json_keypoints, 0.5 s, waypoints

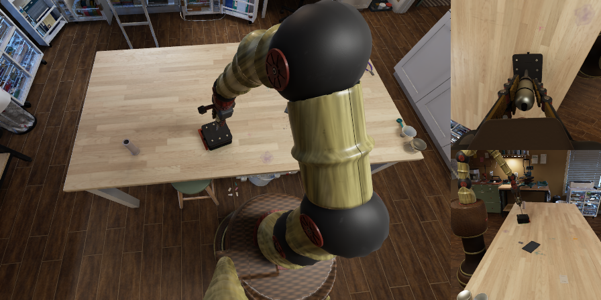R 538 169 244, 24 8 -97, -92 -30 -25, 32. Base. Camera 37 189 1005, 42 -4 -91, -9 -100 0
{"arm": {"points": [509.7, 158.7, 359.9, 561.9, 176.4, 250.2, 514.2, 160.8, 237.3]}, "base": [0.0, 0.0, 0.000]}

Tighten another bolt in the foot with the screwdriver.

{"arm": {"points": [549.4, 122.6, 364.7, 558.7, 126.0, 244.7, 539.7, 119.7, 244.7]}}
